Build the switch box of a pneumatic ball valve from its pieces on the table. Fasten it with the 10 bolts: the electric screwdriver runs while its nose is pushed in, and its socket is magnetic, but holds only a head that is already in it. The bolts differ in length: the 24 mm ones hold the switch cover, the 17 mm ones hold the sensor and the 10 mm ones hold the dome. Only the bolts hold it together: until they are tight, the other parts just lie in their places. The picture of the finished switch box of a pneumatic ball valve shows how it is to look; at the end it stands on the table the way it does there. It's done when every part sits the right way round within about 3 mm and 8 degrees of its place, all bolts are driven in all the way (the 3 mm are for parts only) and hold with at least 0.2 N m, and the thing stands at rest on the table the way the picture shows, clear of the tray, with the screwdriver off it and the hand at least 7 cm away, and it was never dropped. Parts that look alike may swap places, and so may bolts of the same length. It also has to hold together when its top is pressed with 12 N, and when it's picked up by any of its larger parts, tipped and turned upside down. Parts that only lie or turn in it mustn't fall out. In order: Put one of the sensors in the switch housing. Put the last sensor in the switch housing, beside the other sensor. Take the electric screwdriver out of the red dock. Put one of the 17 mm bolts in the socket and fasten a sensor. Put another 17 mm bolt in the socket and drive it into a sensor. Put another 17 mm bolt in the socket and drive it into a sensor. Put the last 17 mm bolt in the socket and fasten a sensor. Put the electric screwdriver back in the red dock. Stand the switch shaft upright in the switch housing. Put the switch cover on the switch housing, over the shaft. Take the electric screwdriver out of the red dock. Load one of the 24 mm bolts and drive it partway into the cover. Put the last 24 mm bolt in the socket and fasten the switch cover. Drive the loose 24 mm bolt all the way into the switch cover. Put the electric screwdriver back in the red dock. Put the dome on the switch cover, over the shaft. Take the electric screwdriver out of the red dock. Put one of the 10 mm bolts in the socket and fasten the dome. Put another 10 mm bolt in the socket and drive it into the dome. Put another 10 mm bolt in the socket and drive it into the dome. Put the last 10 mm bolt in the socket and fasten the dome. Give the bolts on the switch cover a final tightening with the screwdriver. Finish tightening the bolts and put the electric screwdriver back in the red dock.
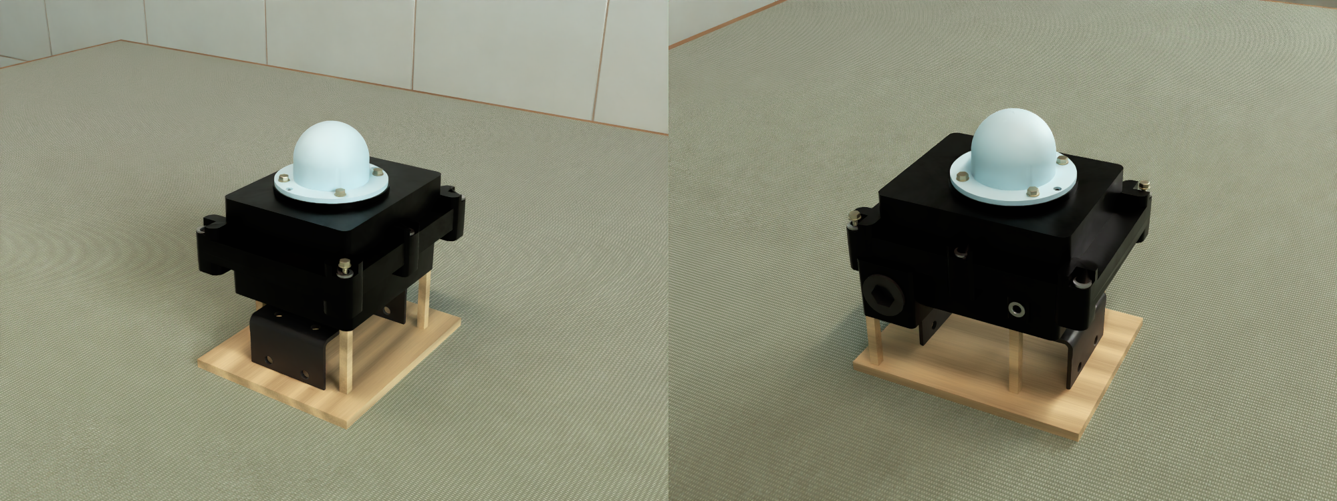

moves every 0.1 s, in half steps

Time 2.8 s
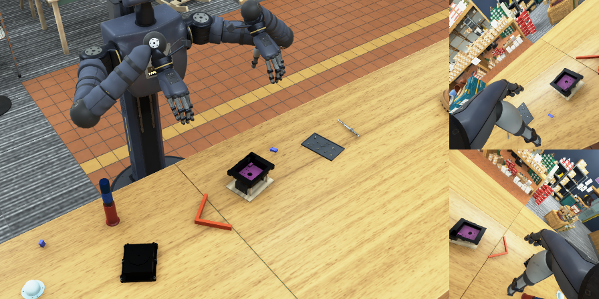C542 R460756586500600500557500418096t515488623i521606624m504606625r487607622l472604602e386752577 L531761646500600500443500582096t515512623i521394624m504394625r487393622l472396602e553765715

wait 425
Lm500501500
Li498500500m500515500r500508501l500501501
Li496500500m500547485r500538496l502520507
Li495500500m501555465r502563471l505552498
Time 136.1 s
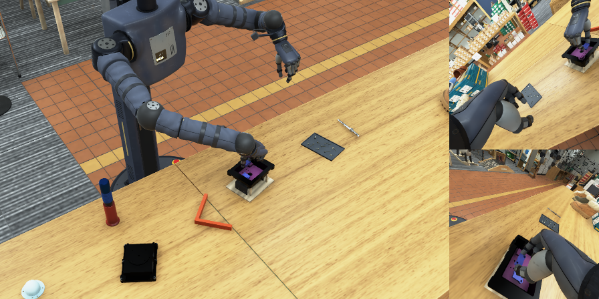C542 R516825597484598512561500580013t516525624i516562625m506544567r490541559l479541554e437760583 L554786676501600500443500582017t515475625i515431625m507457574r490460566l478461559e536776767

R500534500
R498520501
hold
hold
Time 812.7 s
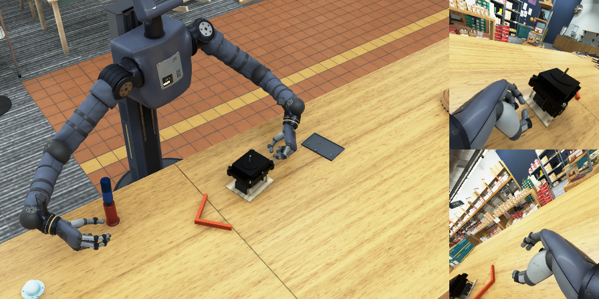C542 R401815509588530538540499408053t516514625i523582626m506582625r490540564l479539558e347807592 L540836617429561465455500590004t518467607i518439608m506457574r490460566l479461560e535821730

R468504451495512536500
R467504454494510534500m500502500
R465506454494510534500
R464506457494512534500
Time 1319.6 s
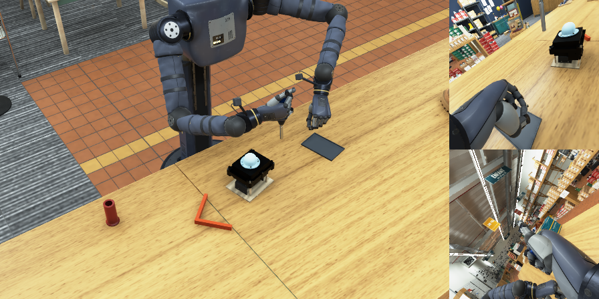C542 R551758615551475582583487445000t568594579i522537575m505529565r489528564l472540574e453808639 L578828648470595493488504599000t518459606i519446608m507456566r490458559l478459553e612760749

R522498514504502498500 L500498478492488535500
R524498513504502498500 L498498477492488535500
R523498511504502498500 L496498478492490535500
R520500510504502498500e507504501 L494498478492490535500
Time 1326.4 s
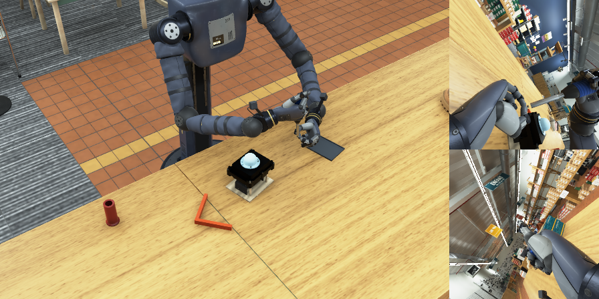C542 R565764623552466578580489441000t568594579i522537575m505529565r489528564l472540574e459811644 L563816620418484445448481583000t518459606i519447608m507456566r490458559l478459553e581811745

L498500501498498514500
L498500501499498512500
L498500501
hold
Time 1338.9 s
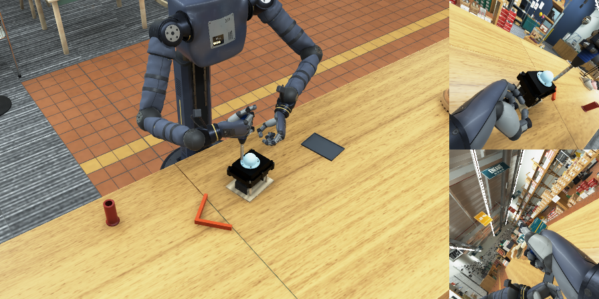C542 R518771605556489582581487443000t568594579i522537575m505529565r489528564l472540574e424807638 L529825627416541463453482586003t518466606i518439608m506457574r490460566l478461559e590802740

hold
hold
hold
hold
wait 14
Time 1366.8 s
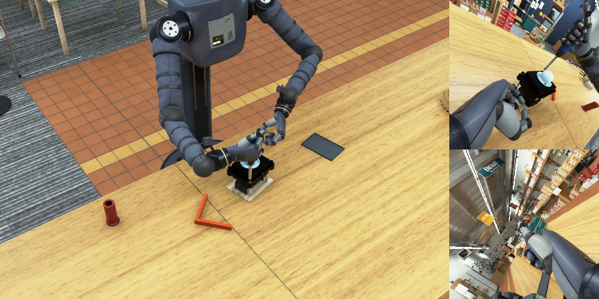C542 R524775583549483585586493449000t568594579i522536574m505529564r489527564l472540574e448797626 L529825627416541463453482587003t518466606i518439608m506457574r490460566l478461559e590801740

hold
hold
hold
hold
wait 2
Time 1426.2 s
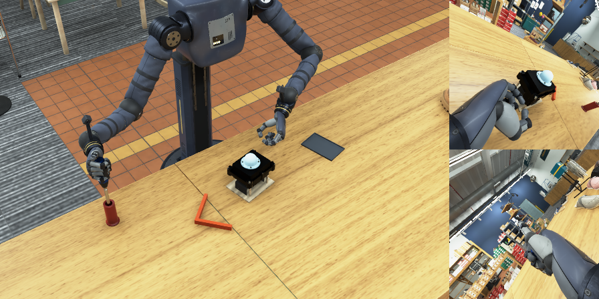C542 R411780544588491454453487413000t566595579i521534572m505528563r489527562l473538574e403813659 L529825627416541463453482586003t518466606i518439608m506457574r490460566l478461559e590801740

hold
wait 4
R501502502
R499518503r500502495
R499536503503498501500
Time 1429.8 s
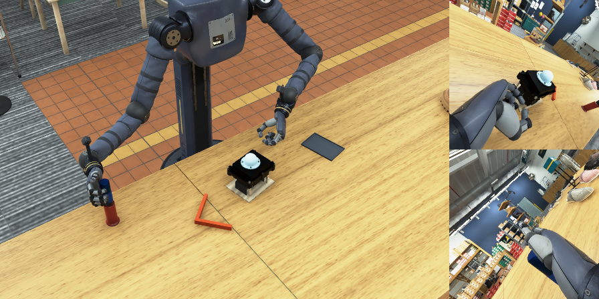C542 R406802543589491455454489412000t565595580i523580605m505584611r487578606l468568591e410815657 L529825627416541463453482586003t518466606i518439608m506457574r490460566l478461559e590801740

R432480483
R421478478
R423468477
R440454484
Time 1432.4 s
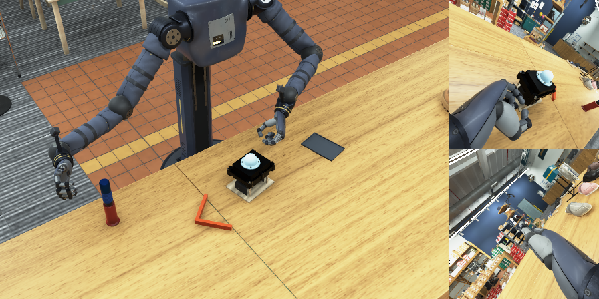C542 R386787537589491455454489412000t565595580i523580605m505584611r487578606l468568591e397801647 L529825627416541463453482586005t518467606i518439608m506457574r490460566l478461559e590801740

L498470501t500506500i500496500
L501448502t499508500i499492500
L503430501t499510501i499490500e518476491
L503418501t499507500i499493499
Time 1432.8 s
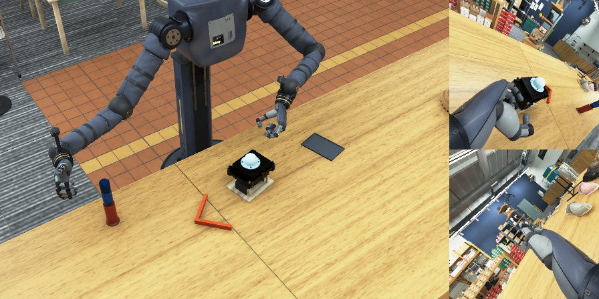C542 R386787537589491455454489412000t565595580i523580605m505584611r487578606l468568591e397801647 L529812627417541463453482586021t517478607i517428608m506456574r490460566l478461559e592799739

L498416501t499509502i499494502
L497418499t499505500i499495500
L499422498t499508507i499490510
L501434497t499505503i499493504e516470482
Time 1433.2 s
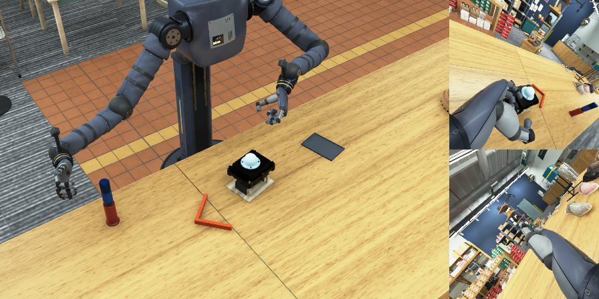C542 R386787537589491455454489412000t565595580i523580605m505584611r487578606l468568591e397801647 L529795627417541463453482586034t516486611i515419614m506456574r490460566l478461559e595793735

L500450500t499507510i499489514
L500470500t500514512i500483510
L500488500t498521510i500479506
Lt501519504
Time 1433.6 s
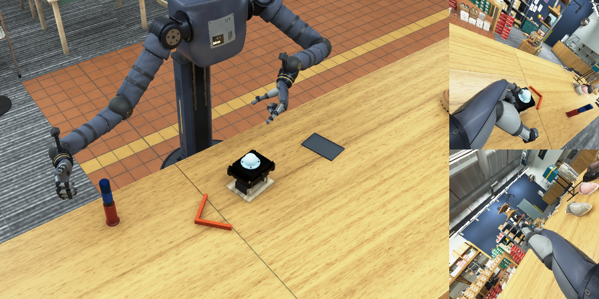C542 R386787537589491455454489412000t565595580i523580605m505584611r487578606l468568591e397801647 L529790627416541463453482586063t514505624i515398624m506456574r490460566l478461559e597789733

Lt501510500
Lt501505499
hold
hold
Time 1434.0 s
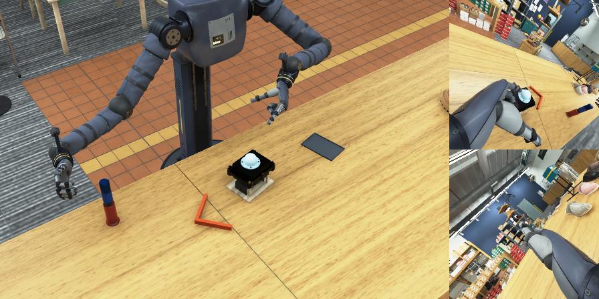C542 R386787537589491455454489412000t565595580i523580605m505584611r487578606l468568591e397801647 L529790627416541463453482586072t515512623i515395623m506456574r490460566l478461559e597789733

hold
hold
hold
hold
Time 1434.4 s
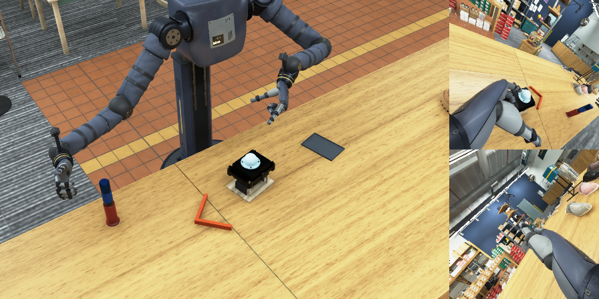C542 R386787537589491455454489412000t565595580i523580605m505584611r487578606l468568591e397801647 L529790627416541463453482586072t515512623i515395623m506456574r490460566l478461559e597789733

done
